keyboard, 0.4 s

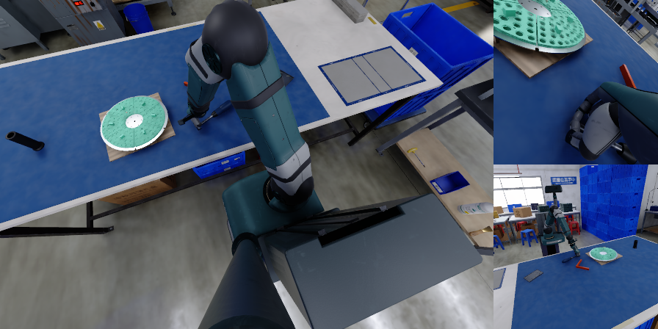R -236 676 454, 1 97 -22, -53 19 82, 0, tips 18 41 106, 19 53 107, 6 45 63. Base. Camera 676, 0 93 36, 100 0 0

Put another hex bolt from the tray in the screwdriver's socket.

> a4 s3 q1
